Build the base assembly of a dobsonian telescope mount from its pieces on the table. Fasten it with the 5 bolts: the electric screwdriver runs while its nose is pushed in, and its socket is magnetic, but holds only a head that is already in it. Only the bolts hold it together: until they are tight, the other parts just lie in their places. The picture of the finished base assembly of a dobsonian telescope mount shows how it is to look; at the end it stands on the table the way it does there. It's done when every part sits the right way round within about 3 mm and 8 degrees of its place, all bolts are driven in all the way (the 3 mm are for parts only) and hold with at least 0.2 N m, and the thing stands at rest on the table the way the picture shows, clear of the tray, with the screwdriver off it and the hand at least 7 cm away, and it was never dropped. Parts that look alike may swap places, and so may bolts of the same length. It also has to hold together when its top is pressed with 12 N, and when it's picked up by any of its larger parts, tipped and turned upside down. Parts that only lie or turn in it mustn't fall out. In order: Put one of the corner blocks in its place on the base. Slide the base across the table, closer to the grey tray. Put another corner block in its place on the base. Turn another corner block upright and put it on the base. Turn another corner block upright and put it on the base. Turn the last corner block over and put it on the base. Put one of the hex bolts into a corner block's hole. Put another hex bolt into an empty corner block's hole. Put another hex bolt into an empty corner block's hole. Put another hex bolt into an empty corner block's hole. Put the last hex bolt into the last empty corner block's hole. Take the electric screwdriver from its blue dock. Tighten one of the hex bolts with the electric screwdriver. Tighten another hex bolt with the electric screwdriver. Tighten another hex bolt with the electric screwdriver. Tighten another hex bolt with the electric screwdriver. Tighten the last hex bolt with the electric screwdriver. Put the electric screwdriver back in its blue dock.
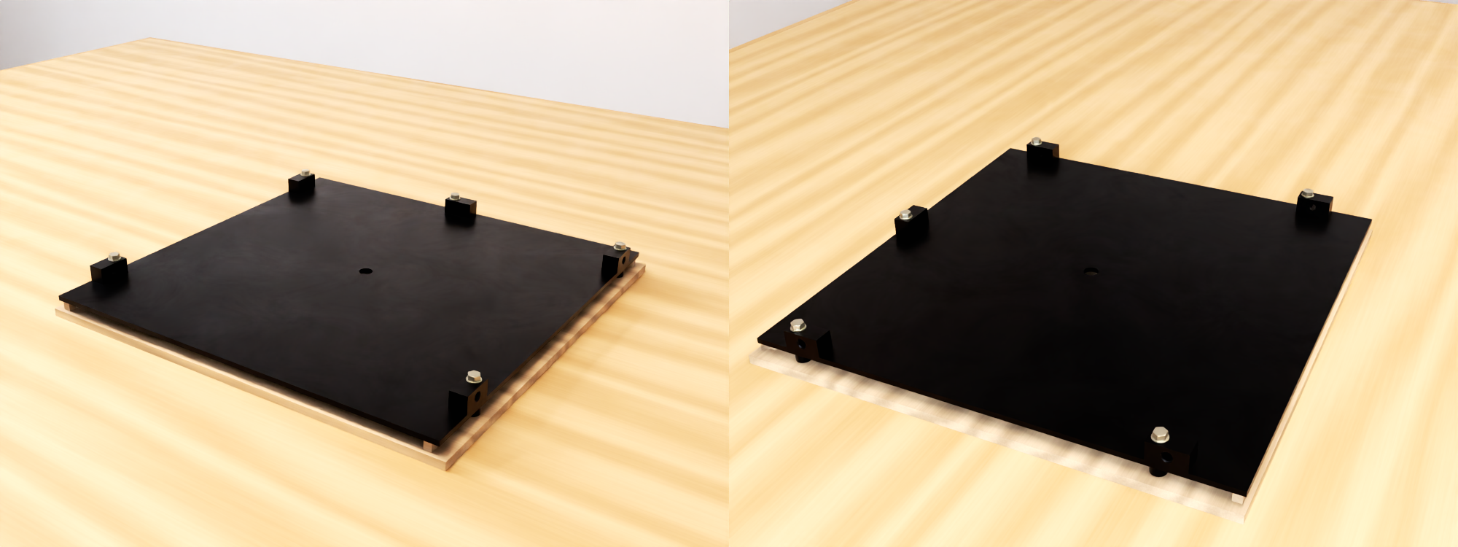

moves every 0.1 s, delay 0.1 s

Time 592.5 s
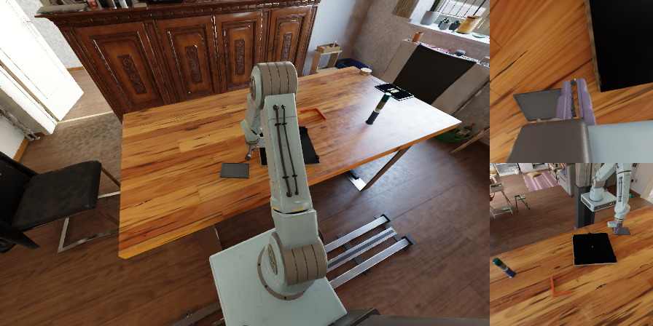C550 R511667414503596527600498497008e516550355

R525503485514506499500
R518506488510505499500
R509506493506503498500
R504503497
hold
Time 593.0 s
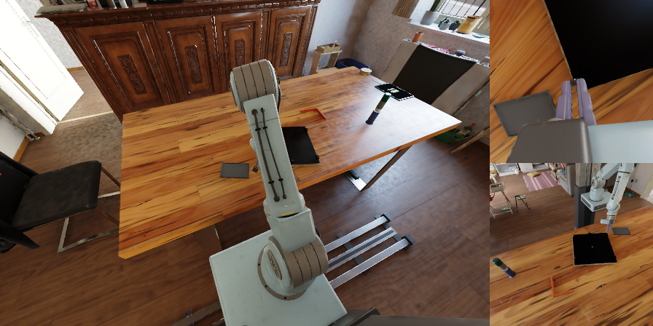C550 R522669407509588548599498486008e505549352

hold
hold
hold
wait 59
R501502500500500501500
R501504501
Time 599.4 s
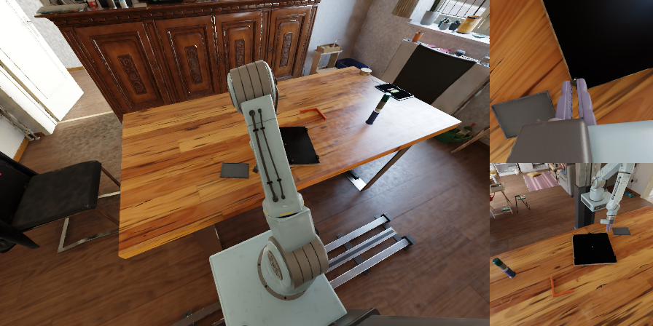C550 R522669407509587548599497486008e504550352

R501505501500499501500
R500505500
R501504500
R501503500
R501503499
